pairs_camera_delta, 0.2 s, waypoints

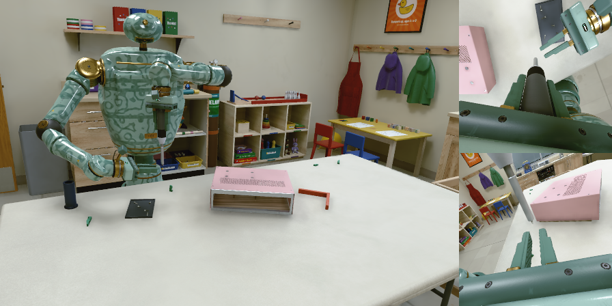R -296 61 1328, 85 3 52, 47 40 -79, 14. L -257 -99 1302, -4 96 28, -96 -12 27, 33. Base. Camera 600, 4 -95 -30

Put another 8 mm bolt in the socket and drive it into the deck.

R: position x=-4 y=+7 z=-3 rotation rx=+9.1 ry=-0.3 rz=+12.3 | L: position x=+29 y=-3 z=+6 grip=-33 | base forward=+0 left=+0 turn_left=+0.0
